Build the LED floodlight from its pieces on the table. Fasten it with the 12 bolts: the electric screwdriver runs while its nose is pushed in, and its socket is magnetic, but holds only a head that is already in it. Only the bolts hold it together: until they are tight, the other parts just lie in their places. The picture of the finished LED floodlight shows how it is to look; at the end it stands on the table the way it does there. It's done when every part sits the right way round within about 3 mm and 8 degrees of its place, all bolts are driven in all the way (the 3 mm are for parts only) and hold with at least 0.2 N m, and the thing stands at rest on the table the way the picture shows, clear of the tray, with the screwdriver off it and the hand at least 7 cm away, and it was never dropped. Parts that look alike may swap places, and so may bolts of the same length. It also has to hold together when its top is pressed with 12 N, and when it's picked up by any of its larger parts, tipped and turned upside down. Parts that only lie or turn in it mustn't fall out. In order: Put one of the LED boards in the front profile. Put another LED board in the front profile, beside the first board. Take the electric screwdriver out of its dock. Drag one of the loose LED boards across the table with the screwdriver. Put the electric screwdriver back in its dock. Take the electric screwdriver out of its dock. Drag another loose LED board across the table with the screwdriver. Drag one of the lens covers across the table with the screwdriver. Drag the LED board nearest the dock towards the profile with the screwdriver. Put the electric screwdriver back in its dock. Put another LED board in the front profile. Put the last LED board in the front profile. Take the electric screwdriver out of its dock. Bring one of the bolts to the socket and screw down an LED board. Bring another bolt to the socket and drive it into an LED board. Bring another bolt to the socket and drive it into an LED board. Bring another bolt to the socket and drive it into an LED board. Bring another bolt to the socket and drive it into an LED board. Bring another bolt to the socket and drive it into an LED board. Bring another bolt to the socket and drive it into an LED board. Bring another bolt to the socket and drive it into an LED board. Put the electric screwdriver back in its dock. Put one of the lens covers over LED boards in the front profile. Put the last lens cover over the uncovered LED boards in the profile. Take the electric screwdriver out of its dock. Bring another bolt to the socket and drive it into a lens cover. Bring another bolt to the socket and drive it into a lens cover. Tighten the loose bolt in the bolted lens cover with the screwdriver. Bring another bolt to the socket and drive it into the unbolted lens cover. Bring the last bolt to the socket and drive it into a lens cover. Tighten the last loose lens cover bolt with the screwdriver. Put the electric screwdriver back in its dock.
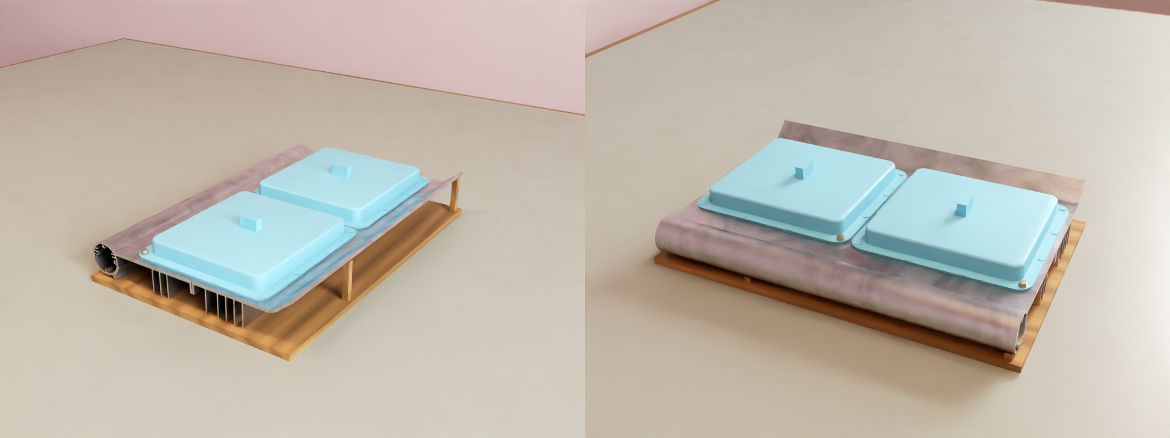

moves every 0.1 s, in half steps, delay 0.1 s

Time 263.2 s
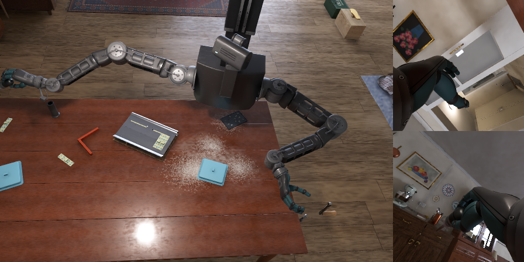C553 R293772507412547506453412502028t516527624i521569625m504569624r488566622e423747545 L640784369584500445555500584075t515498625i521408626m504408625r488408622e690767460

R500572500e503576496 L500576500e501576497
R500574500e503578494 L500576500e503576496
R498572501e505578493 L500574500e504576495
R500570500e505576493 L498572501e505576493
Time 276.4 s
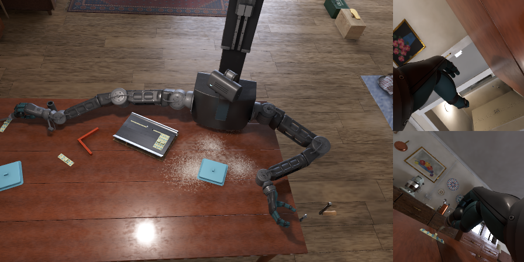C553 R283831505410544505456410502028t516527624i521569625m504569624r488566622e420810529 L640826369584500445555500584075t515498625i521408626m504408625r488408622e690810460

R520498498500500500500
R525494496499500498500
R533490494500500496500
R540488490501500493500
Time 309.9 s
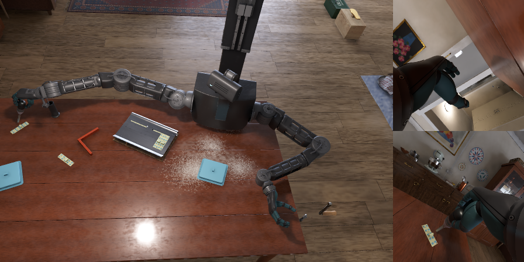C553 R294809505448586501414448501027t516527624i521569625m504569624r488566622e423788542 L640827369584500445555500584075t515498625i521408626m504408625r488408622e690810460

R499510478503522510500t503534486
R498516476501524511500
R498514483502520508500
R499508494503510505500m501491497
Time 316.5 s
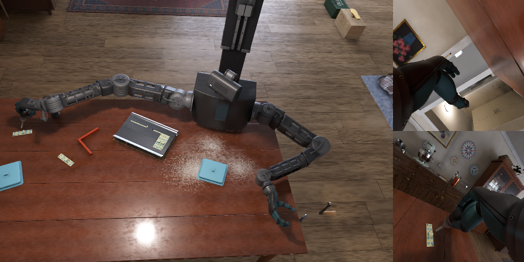C553 R301810493449585511416448515027t516527624i521569625m505569624r488566622e421793536 L640827369584500445555500584075t515498625i521408626m504408625r488408622e690810460

R498494501
hold
hold
hold
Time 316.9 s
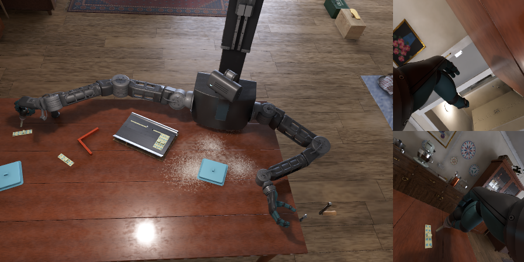C553 R301809493449585511416448515027t516527624i521569625m505569624r488566622e421793536 L640827369584500445555500584075t515498625i521408626m504408625r488408622e690810460

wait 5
R500498500
hold
hold
hold
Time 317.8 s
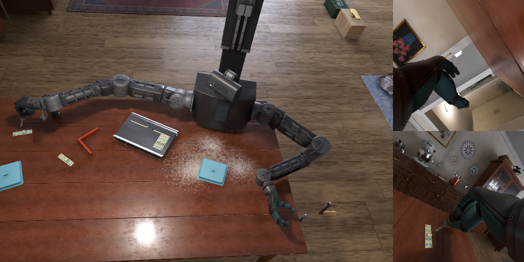C553 R301809493449585511416448515027t516527624i521569625m505569624r488566622e421793536 L640827369584500445555500584075t515498625i521408626m504408625r488408622e690810460

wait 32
R499492498i499476491
R499472498e498500492
R500456496498500501500
R499460489491500500500e495544469
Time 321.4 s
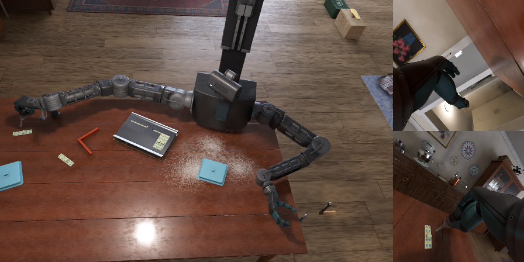C553 R301805493449585511416448515027t516527624i521569625m505569624r488566622e421794534 L640826369584500445555500584075t515498625i521408626m504408625r488408622e690809460

R496478488484502500500
R495490487481504499500e497560440
R494490476472504499500m500491496
R494500460462506498500
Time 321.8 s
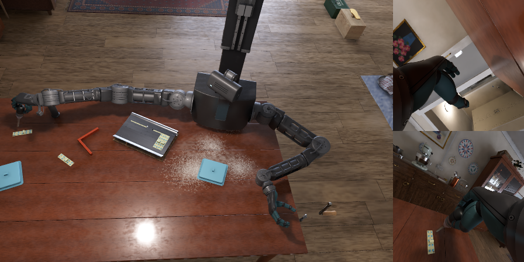C553 R301801491450587503416451521027t516527624i521569625m505569624r488566622e420804527 L640826369584500445555500584075t515498625i521408626m504408625r488408622e690810460

R494502460461506499500
R496508459460506497500
R496514459458506498500
R497516456458506498500
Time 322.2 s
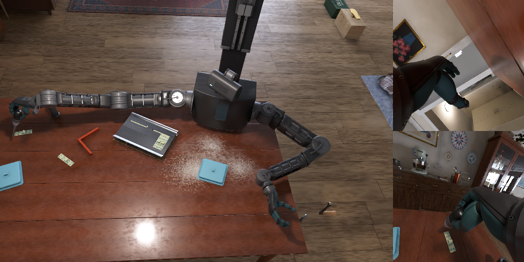C553 R300802480452585476416463540027t516527624i521569625m504569624r488566622e421807516 L640827369584500445555500584075t515498625i521408626m504408625r488408622e690809460

R497520456458506498500
R498520454458504498500
R498526451458504498500
R500530450458506498500
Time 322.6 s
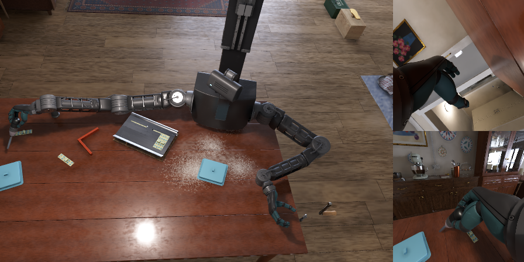C553 R299807470452574453417480552027t516527624i521569625m504569623r488566622e421810513 L640827369584500445555500584075t515498625i521408626m504408625r488408622e690809460

R501536447458506498500
R501536447460506497500
R499532453465504498500m501491498
R500524462472502499500
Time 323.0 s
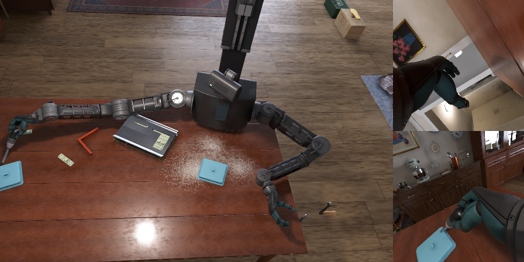C553 R300814458452558435419499559027t515527624i521569625m504569623r488566622e423815509 L640827369584500445555500584075t515498625i521408626m504408625r488408622e690809460

R499512478484502500500
hold
hold
R498498501
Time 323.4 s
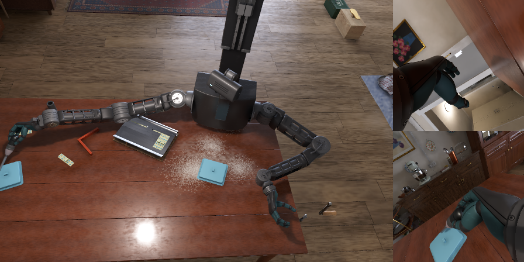C553 R300817453451551430420505560027t515527624i521569625m504569624r488566622e423817507 L640826369584500445555500584075t515498625i521408626m504408625r488408622e690809460

hold
Rt506534486
hold
hold
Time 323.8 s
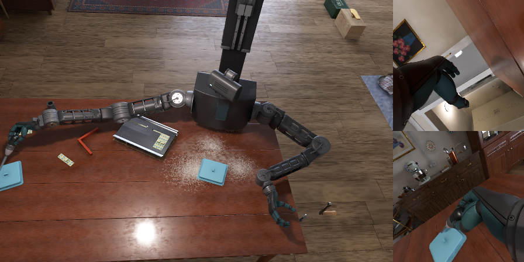C553 R300817453451552430420505560027t515527624i521569625m504569624r488566622e423817507 L640827369584500445555500584075t515498625i521408626m504408625r488408622e690809460

hold
hold
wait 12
Rm501492497
hold
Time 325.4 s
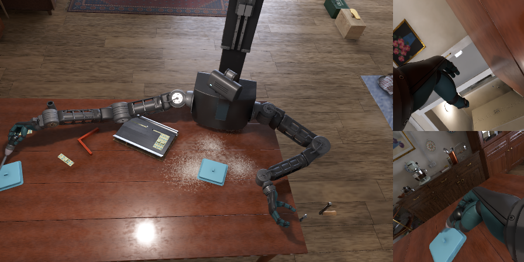C553 R300817453451552430420505559027t516527624i521569625m504569624r488566622e423817507 L640827369584500445555500584075t515498625i521408626m504408625r488408622e690809460

hold
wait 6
Rm500492498
hold
hold
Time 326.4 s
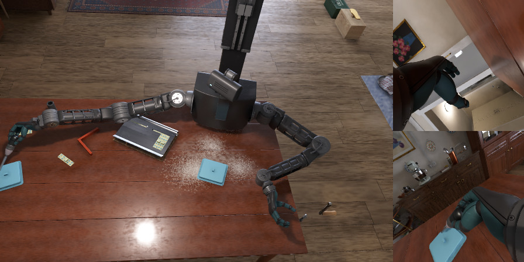C553 R300817453451552430420505559027t516527624i521569625m504569624r488566622e423817507 L640827369584500445555500584075t515498625i521408626m504408625r488408622e690809460

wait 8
Rt504534486
hold
hold
Rt506534486
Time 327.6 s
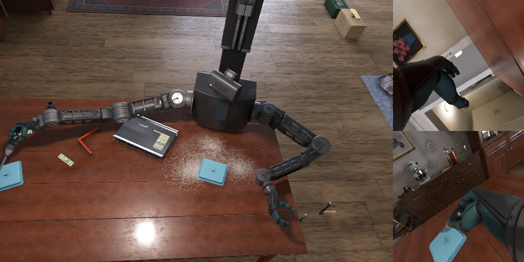C553 R300817453451552430420505559027t515527624i521569625m504569624r488566622e423817507 L640827369584500445555500584075t515498625i521408626m504408625r488408622e690809460

Re505504484
Re510508467
R499498498e512508459
Re512504459
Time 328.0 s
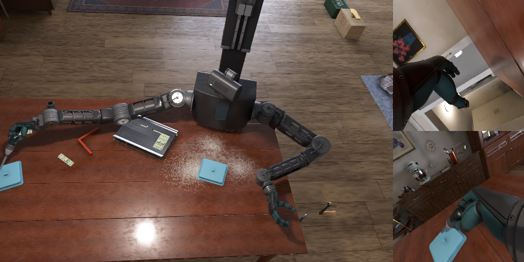C553 R299817454451552430420505559027t515527624i521569625m504569624r488566622e425818502 L640827369584500445555500584075t515498625i521408626m504408625r488408622e690809460

Re513498461
Re513494461
Re513490461
Re514486463
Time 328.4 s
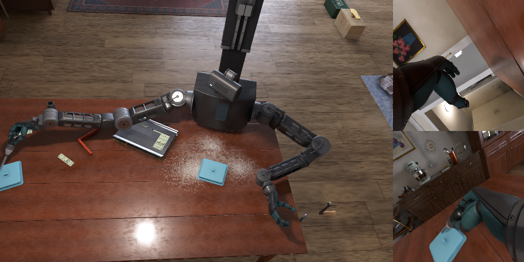C553 R299817454451552430420505559027t515527624i521569625m504569624r488566622e428817494 L640827369584500445555500584075t515498625i521408626m504408625r488408622e690810460

Re513480466
Re512476468
R500498500e512472471
Re511470474 Le500504500
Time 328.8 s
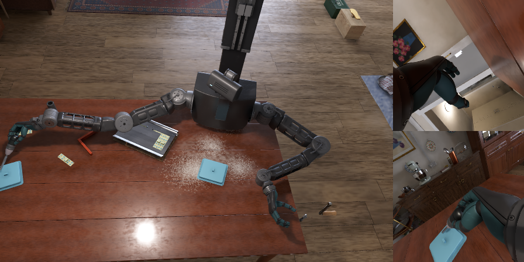C553 R299817454451552430420505559027t515527624i521569625m504569624r488566622e431811487 L640826369584500445555500584075t515498625i521408626m504408625r488408622e690809460

Re510466476
Re507464480
Re506462485
Re506462490 Le502506499
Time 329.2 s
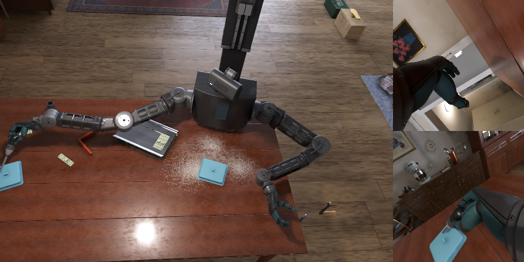C553 R299816454451552430420505559027t515527624i521569625m504569624r488566622e432806483 L640826369584500445555500584075t515498625i521408626m504408625r488408622e690809460

Re503458494
Re502468499 Le503510501
hold
hold
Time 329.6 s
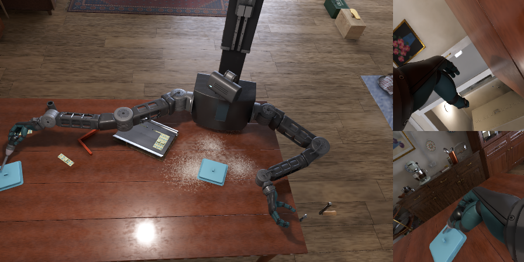C553 R299816454451551430420505559027t515527624i521569625m504569624r488566622e433798482 L639826369584500445555500584075t515498625i521408626m504408625r488408622e690810460

hold
hold
hold
Ri499475491
hold
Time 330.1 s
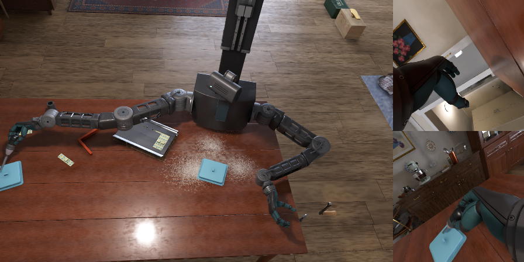C553 R300816454451552430420505559027t515527624i521569625m504569624r488566622e433798482 L640827369584500445555500584075t515498625i521408626m504408625r488408622e690810460

hold
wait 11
Rt505534485
hold
hold
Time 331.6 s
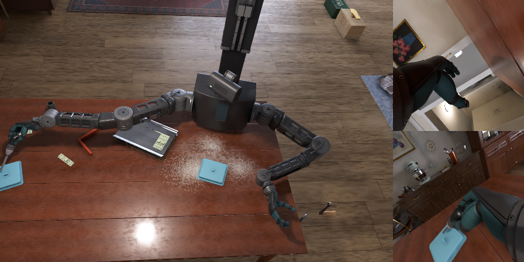C553 R300817454451552430420505559027t515527624i520569625m504569624r488566622e433798482 L640827369584500445555500584075t515498625i521408626m504408625r488408622e690810460

Rt505534486
hold
hold
hold
hold
hold
hold
hold
Rm501492498
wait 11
R499512498493498504500
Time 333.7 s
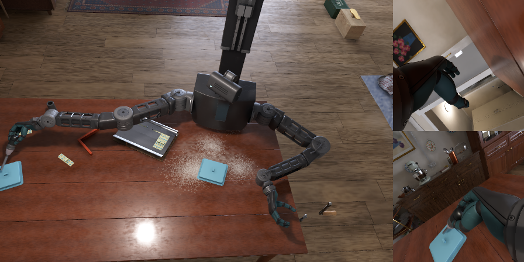C553 R300817454451552430420505559027t515527624i520569625m504569624r488566622e433798482 L640827369584500445555500584075t515498625i521408626m504408625r488408622e690810460

R502532499484498509500
R503546501481500510500
R504550503482500512500
R502542504487500509500
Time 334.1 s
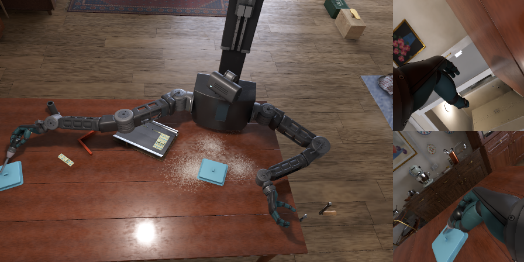C553 R300825453449539424419506558027t515527624i520569625m504569624r488566622e435801479 L640826369584500445555500584075t515498625i521408626m504408625r488408622e690810460

R501530502
R505516497
R512506493
R518500488
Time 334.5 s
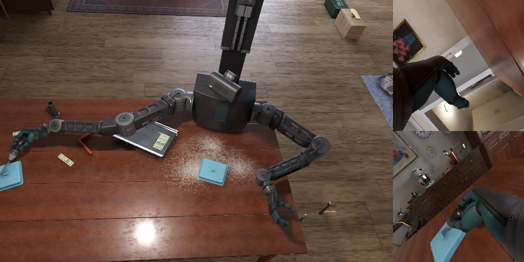C553 R301829453448536423419506558027t515528624i520569625m504570624r488566622e436804478 L639827369584500445555500584075t515498625i521408626m504408625r488408622e690810460

R522498486500498500500
R527498483500496500500
R536498478500492500500e529494466
R543498474500492500500
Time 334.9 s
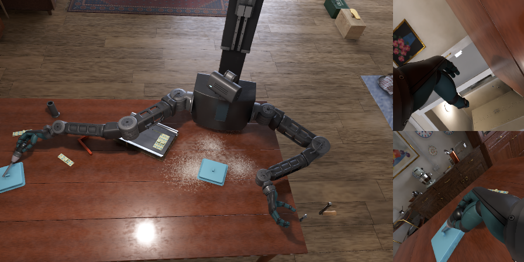C553 R306829450449537422418506557027t515527624i520569625m504570624r488566622e440805472 L639827369584500445555500584075t515498625i521408626m504408625r488408622e690810460

R545496473499492498500
R545498473499492498500
R544498476498492501500
R545500478498492501500t504534486
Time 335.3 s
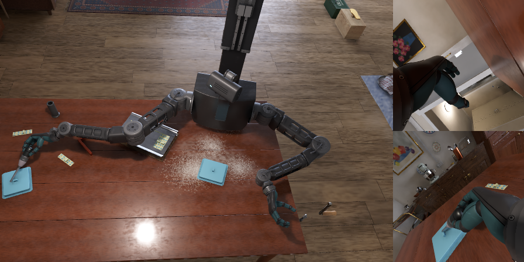C553 R316829445453536419415506552027t515527624i520569625m504570624r488566622e448804464 L640827369584500445555500584075t515498625i521408626m504408625r488408622e690810459

R545500478500492500500
R544498476500492500500
R544498476500492500500
R545498478500494500500t506534486
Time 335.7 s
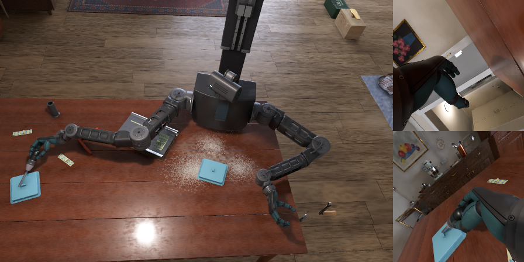C553 R326829440458536417412506547027t514527624i520569625m504570624r488566622e457805458 L640827369584500445555500584075t515498625i521408626m504408625r488408622e690809459

R544500481500494500500e536494478
R544500481499492498500
R545500482499492498500
R547500481500492500500
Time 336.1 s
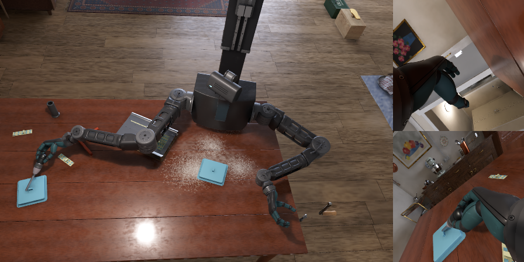C553 R338829435462536415410506543027t515527624i520569625m504570624r488566622e467804452 L639827369584500445555500584075t515498625i521408626m504408625r488408622e690810460

R548500483500492500500
R538492486
R523480492500496500500
R505468497500496500500
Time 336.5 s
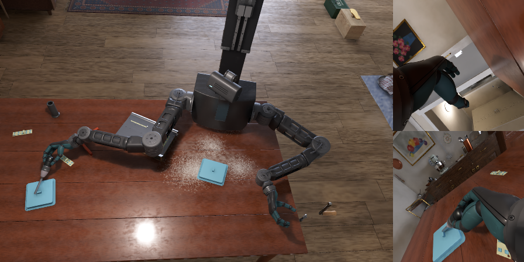C553 R346828432465537414408506539027t515527624i520569625m504570624r488566622e474804449 L640826369584500445555500584075t515498625i521408626m504408625r488408622e690810460

R493460504
R491468505
hold
R499496498
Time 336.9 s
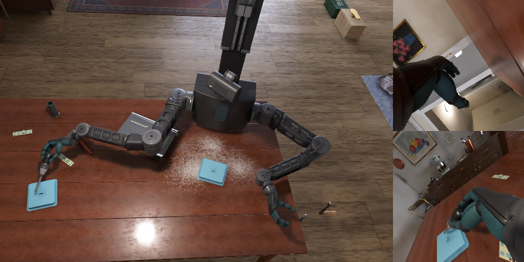C553 R345822433466537413408506538027t515527624i520569625m504570624r488566622e473800450 L639827369584500445555500584075t515498625i521408626m504408625r488408622e690810460

hold
R500498500498500501500
R498498501
hold
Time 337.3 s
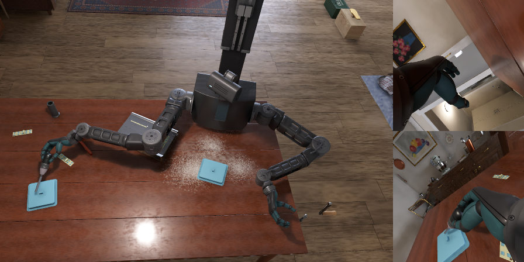C553 R345822432466536413408506538027t515527624i520569625m504570624r488566622e473800450 L640827369584500445555500584075t515498625i521408626m504408625r488408622e690810460

hold
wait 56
Rm500492498
hold
hold
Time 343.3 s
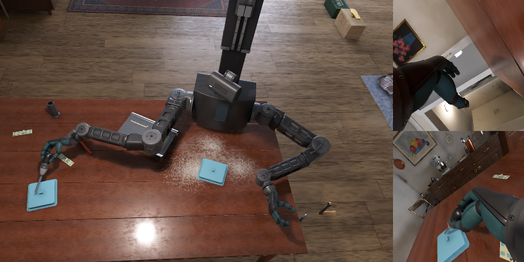C553 R345822432466536413408506538027t515527624i520569625m503570624r488566622e472801450 L640827369584500445555500584075t515498625i521408626m504408625r488408622e690810460

hold
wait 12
R497500499500498500500
R480504502500488500500
R464508506498476501500e436504528
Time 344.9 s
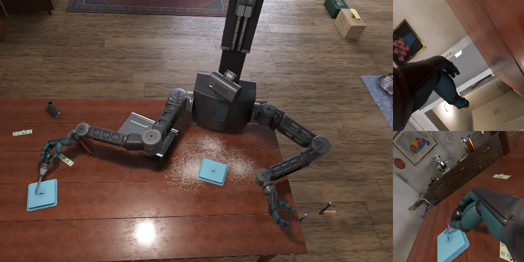C553 R344823432470537412406506535027t515527624i520569625m503570624r488566622e470801451 L640826369584500445555500584075t515498625i521408626m504408625r488408622e690810460

R455512509498470501500 Le500500500
R456518508497472499500
R476524506499484498500
R495518503498494501500
